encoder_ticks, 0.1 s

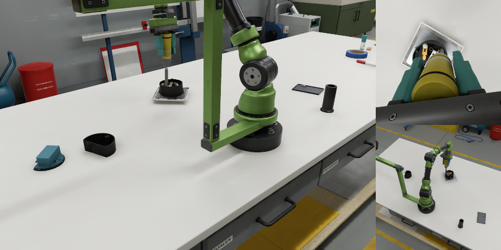R joints -15 27 -20 81 -21 101 -32, 425 8 962, -18 3 -98, 10 99 1, 41. Camera -573 751 1269, 69 -58 -44, -65 -76 -2
1881,2356,1815,2975,1806,3197,1686,41

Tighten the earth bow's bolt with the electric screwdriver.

1886,2382,1818,2941,1787,3235,1672,32
